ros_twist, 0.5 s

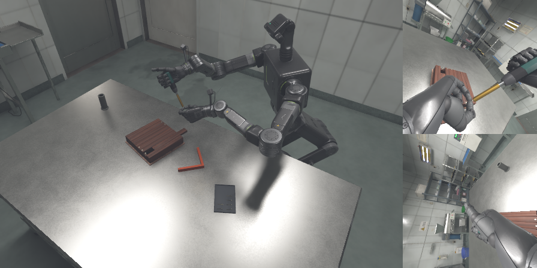R 702 119 367, 48 87 13, 81 -37 -46, 0, tips 66 95 80, 22 46 72, 5 44 72, -12 42 71, -29 46 72. L 604 121 191, 48 -82 -32, -84 -53 12, 0, tips 17 -40 106, 19 -53 108, 6 -45 64, -10 -43 57, -22 -41 52. Base. Camera 641 1258 1059, -9 -73 -68, -99 11 1

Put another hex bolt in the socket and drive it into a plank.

right_twist: {linear: {x: 0.000, y: 0.000, z: 0.000}, angular: {x: 0.00, y: 0.00, z: 0.00}}
right_gripper: {position: 0.000}
right_thumb: {thumb_x: 0.000, thumb_y: 0.000, thumb_z: 0.000}
right_index: {index_x: 0.000, index_y: 0.000, index_z: 0.000}
right_middle: {middle_x: 0.000, middle_y: 0.000, middle_z: 0.000}
right_ring: {ring_x: 0.000, ring_y: 0.000, ring_z: 0.000}
right_little: {little_x: 0.000, little_y: 0.000, little_z: 0.000}
left_twist: {linear: {x: -0.009, y: 0.007, z: -0.020}, angular: {x: 0.00, y: 0.00, z: 0.00}}
left_gripper: {position: 0.000}
left_thumb: {thumb_x: 0.001, thumb_y: -0.002, thumb_z: -0.001}
left_index: {index_x: -0.001, index_y: -0.001, index_z: 0.003}
left_middle: {middle_x: 0.000, middle_y: 0.000, middle_z: 0.000}
left_ring: {ring_x: 0.000, ring_y: 0.000, ring_z: 0.000}
left_little: {little_x: 0.000, little_y: 0.000, little_z: 0.000}
cmd_vel: {linear: {x: 0.000, y: 0.000}, angular: {z: 0.000}}
